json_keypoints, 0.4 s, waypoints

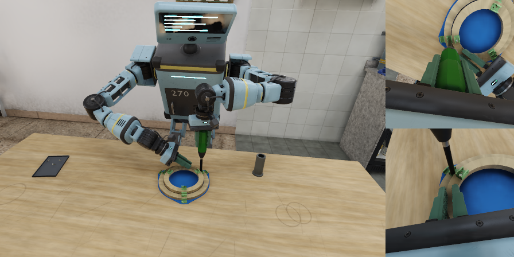R 461 44 39, 0 84 -54, 100 0 0, 10. L 472 101 161, 0 0 -100, 29 -96 0, 33. Base. Camera 1271 146 656, -88 -9 -47, -12 99 2
{"right": {"points": [461.5, -57.0, 104.2, 446.1, 43.7, 39.1, 476.3, 43.8, 39.0]}, "left": {"points": [472.7, 101.8, 280.7, 480.0, 75.8, 160.8, 464.5, 126.9, 160.7]}, "base": [0.0, 0.0, 0.000]}

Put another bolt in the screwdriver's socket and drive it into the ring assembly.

{"right": {"points": [461.7, -56.9, 102.7, 446.2, 43.6, 37.2, 476.4, 43.6, 37.1]}, "left": {"points": [473.2, 102.2, 276.7, 475.3, 91.6, 156.8, 469.3, 111.2, 156.7]}, "base": [-0.1, -0.1, 0.000]}
